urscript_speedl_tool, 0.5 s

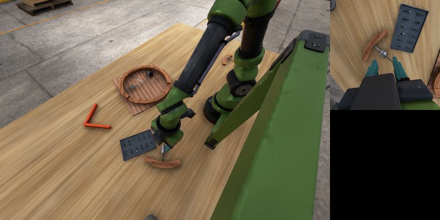R -4 441 144, -9 99 -5, -70 -3 72, 43. Camera 534, 0 83 55, 100 0 0

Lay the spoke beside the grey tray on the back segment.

speedl(in_tool([0.040, -0.033, 0.004, -0.14, -0.17, 0.65]), a=5)
rq_move(138)
